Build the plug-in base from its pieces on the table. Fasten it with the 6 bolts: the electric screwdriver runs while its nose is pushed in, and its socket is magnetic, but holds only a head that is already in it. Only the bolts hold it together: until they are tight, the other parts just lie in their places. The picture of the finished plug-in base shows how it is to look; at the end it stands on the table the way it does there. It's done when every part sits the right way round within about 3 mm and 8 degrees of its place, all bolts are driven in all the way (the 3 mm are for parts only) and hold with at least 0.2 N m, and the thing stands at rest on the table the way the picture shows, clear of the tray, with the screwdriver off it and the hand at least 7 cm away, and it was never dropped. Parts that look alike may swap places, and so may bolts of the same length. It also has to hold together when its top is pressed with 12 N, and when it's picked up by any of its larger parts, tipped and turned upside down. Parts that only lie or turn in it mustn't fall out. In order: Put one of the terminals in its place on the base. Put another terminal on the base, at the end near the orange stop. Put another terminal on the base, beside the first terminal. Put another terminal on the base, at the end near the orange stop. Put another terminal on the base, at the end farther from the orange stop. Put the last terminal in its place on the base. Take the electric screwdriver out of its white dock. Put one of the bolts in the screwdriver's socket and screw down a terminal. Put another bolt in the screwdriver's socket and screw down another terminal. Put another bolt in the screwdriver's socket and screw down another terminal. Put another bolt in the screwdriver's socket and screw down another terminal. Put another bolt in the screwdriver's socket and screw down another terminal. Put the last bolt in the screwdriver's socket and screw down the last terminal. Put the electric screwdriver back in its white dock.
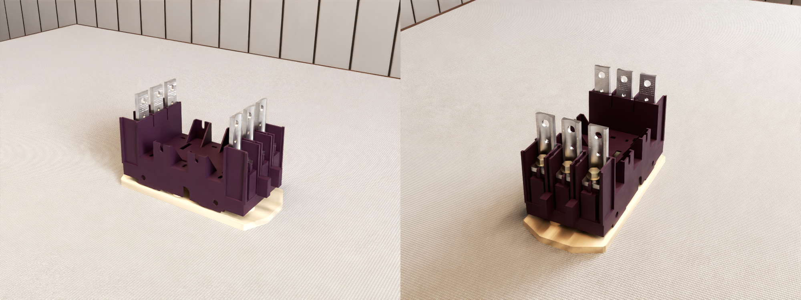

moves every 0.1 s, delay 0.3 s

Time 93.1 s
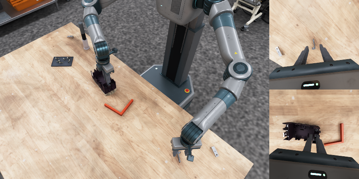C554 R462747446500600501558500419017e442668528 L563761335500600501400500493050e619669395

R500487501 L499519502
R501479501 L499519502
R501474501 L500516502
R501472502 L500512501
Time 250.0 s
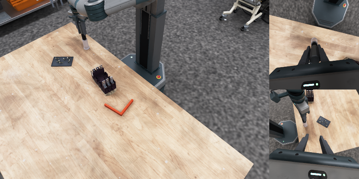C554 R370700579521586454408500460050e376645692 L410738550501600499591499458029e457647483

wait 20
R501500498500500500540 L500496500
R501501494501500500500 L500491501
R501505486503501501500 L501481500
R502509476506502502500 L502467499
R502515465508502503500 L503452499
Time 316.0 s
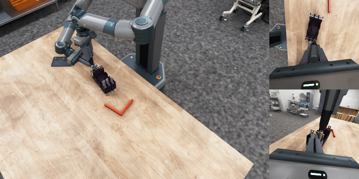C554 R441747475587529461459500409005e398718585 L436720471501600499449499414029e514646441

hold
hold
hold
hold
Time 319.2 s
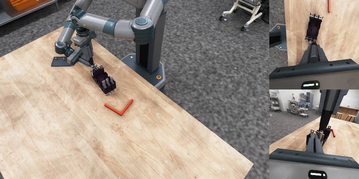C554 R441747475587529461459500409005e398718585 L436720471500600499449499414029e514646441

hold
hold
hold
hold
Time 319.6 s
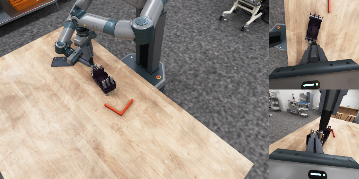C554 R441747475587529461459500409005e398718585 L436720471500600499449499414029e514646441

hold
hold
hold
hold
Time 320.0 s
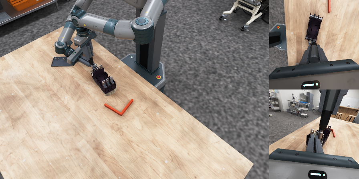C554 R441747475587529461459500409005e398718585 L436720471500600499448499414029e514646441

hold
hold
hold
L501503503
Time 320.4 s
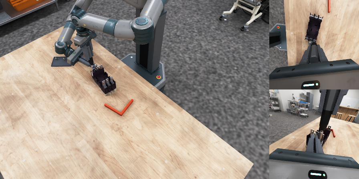C554 R441747475587529461459500409005e398718585 L436720471500600498449499414029e514646441

L501502503
hold
hold
hold
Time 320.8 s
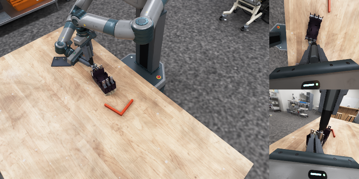C554 R441747475587529461459500409005e398718585 L436720471500600499449499414029e515646441

L501501502
L501500502
L501497502
L501495502
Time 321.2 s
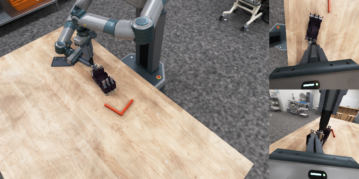C554 R441747475587529461459500409005e398718585 L436720471500600499449499414029e515646441

L501493502
L501492502
L501491502
L501493502
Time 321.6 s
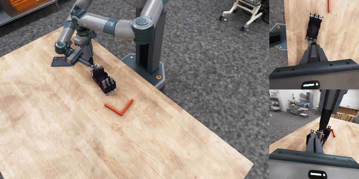C554 R441747475587529461459500409005e398718585 L436719471500600499448499414029e515646441

hold
hold
hold
hold
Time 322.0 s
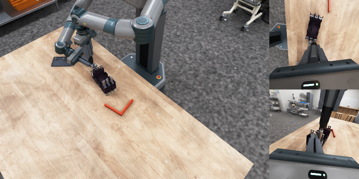C554 R441747475587529461459500409005e398718585 L436717471500600500448499414029e515645441

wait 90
R497499502 L501495502
R493496504 L502490502
R484489509 L502479502
R473480513 L501467502
R462472516498502497500 L498454502500504500500e497474502
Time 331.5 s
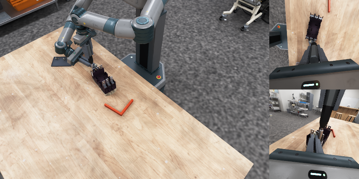C554 R441747475587529461459500409005e398718585 L436717471500600500448499414029e515645441

R452470517497503493500 L496445502500510500500
R452479510493506486500 L493451504500522500500
R458492501490508481500 L490463507500534500500
R475503491489509480500 L487478508500544500500
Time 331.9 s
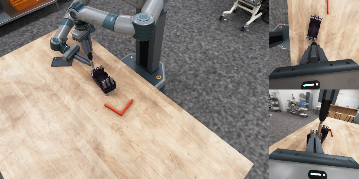C554 R433741479587529460458500409005e394716588 L436707472500600500447500415029e515641441

R492506485491508483500 L486487509500550500500e482496507
R504505485494506489500 L486492509500552500500
R511502488 L486494510499553500500
R509500493 L487494510499553500500
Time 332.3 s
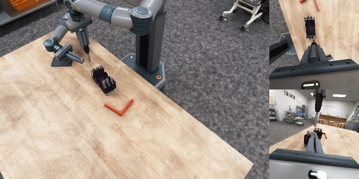C554 R420739479587508451451500413005e395717589 L433696473501600500421501439029e512634442

L487495509499553500500
L488495509500550500500e485502506
L488496508500546500500
L490499508500539500500
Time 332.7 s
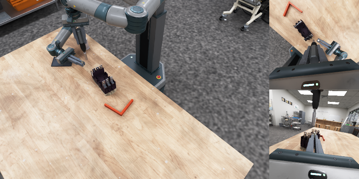C554 R422740475585500448448500415005e400720586 L428695476501600500400501492029e507634444

L492504506500531500500
L495507504500520500500
L497509503
L499507502
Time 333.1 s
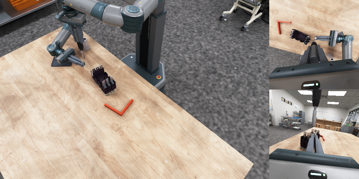C554 R422740475585500448448500415005e400720585 L424695478501600499408501540029e503634446

hold
L501500501500501500500
hold
L501498501
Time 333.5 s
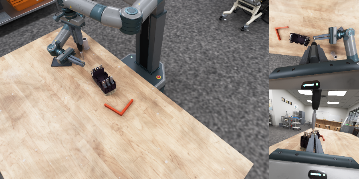C554 R423740475585500448448500415005e400720585 L423698479501600499414501551029e501636446

hold
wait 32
R502498502500500500509
R504496503
R507494505
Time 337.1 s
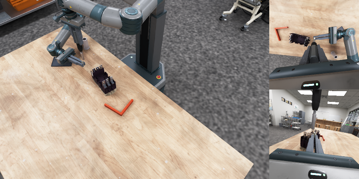C554 R423740475585500448448500415005e400720585 L423698479501600500414501552029e501637446

R508492506500500500509
R508490507
R506489505
R503489503500500500509
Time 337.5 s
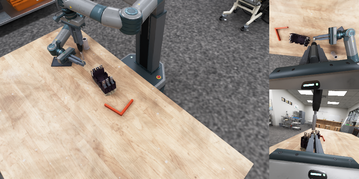C554 R424739475585500448448500415005e400720586 L423698479501600500414501552029e501637446

R502490501
R501492501
R501491501
R501491501
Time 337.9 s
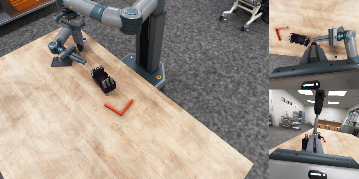C554 R425736476585500448448500415006e399722590 L423698479501600500414501552029e501637446

R501491501
R501492501
R500493501
R499494502
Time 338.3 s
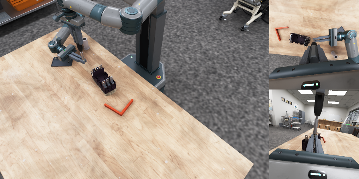C554 R425735476585501448448501415006e399722590 L423697479501600499414501552029e501637446

R498494502
R497495503
hold
R500497502
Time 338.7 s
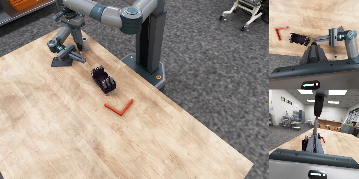C554 R425734476585502448448500415006e398721591 L423697479501600500414501552029e501636446

R501500501499499500509
R501501501
R501501501
R501501502
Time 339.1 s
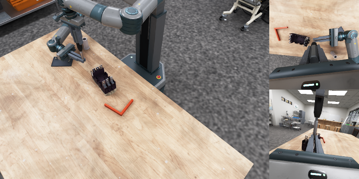C554 R424733477585501448448500415006e398721591 L423697479500600500414500552029e501637446

hold
hold
hold
hold
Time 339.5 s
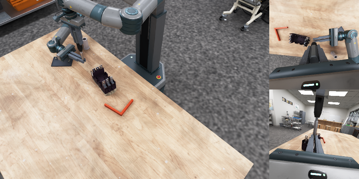C554 R424734477586500448448499414006e398721590 L423698479500600500414500552029e501637446

hold
hold
hold
L501498501
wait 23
R500500501500500500514
R500500501500500500511
hold
hold
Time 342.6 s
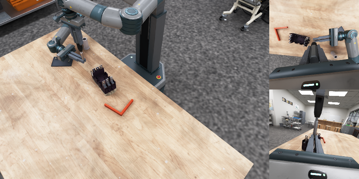C554 R424734477586500448448500414006e398721590 L423698479500600500414500552029e501637446

R500498502
R497498504
R490499508 L501497501
R481500514499500502500 L501493502
R473501519498499507519 L503489501500499500500
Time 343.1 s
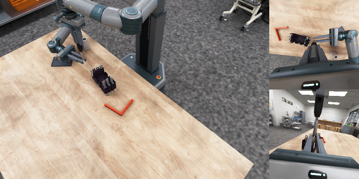C554 R424734477586500448448500414017e398721590 L423698479501600499414501552029e501637446

R471505522494497518500 L506484501500494501500
R471510523490495529500 L511485499501488501500e510491496
R475514522486493539500e475480513 L519493498502478501500
R477516521485490544500 L525504496503470501500
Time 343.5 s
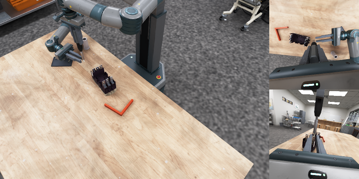C554 R419734480586502448448498414021e396720592 L423697479501600500414501552029e501636446

R479518520485487546500 L530514496504464501500
R478517519485484546500 L532518495504462501500
R478517520486481546500 L530518495504463500500
R477517520488478545500 L528518495504466500500e530511490
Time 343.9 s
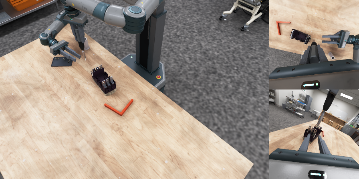C554 R411738487584526452459471413036e388714597 L428695478500600501406499535029e506635444

R477516521490475544500e480474501 L523518495503473500500
R476515521492472542500 L519517494502480500500e522510494
R476516521494470541500 L515518493501487499500
R474514521496468539500 L510515492
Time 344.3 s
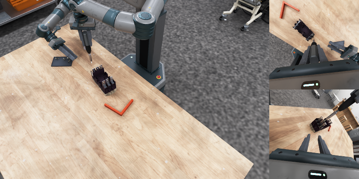C554 R404744492571558460497446416036e381707601 L437701476498600505400498495029e517639440

R474513520499466538500 L507512494
R474512521502464536500 L506509496500499500500
R475511521505463535500 L504505498
R476510521507463532500
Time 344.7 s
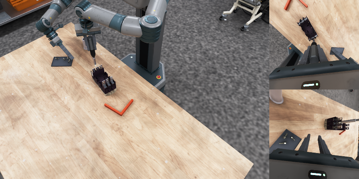C554 R396750499549583473546449428036e375700601 L442707474497600506403498477029e523642439

R477511519508466529500
R480513516507471524500
R485519511505479517500
R491522507503488510500
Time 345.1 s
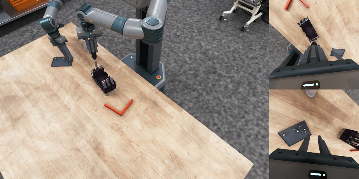C554 R388754505522597490585476453036e372692597 L443710472497600506403499476029e525644438

R497521504
R500516503501498502500
R500509502
hold
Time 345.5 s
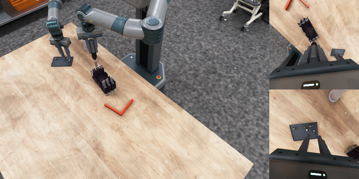C554 R383759509501600499597498477036e372689594 L443710472497600506403498476029e525644438

hold
hold
R501499501
hold
